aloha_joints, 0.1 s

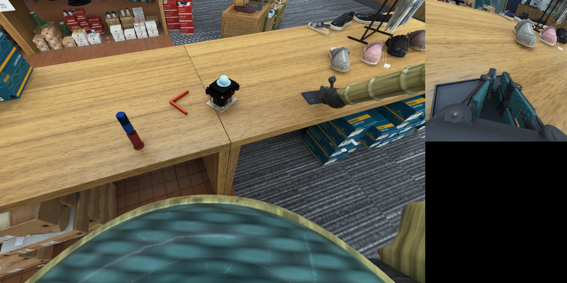R joints 116 42 15 87 3 32 -37, 952 -562 33, 84 -23 -48, -27 -96 0, 12. Torso joints 576. Base. Camera 123 3 655, 59 3 -81, 6 -100 0
[2.026, 0.724, 0.258, 1.522, 0.049, 0.552, -0.645, 0.11, 0.576, 0.000, 0.000, 0.000]

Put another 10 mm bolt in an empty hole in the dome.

[2.024, 0.725, 0.259, 1.519, 0.048, 0.550, -0.644, 0.06, 0.576, 0.000, 0.000, 0.000]
